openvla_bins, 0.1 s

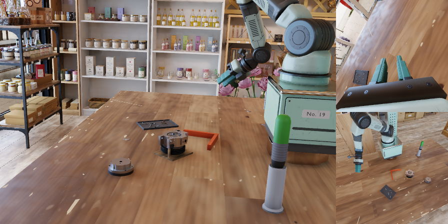R 245 -135 1611, -65 49 58, 74 25 62, 28. Camera 430, 3 -97 -26

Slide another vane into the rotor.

142 136 138 141 136 127 75
